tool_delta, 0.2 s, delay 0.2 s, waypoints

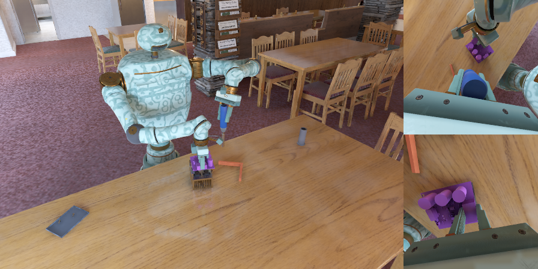R -14 792 1034, 1 100 0, 17 0 -99, 25. L 90 607 1142, -22 94 -27, -77 0 64, 32. Base. Camera 930, -1 52 85, 100 2 0

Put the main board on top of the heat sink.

R493499517501500499492 L501500499500500499468 B500500500
